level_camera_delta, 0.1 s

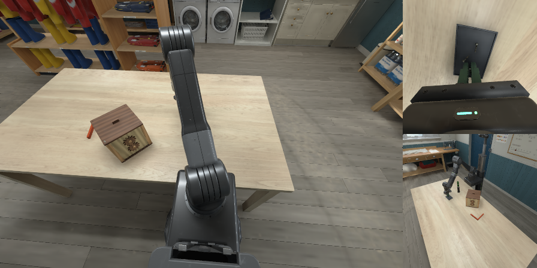R -68 728 724, 0 100 0, -35 0 94, 6. Base. Camera 743, 0 81 59, 100 0 0

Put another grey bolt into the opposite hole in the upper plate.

R499500499500499500494 B500500500
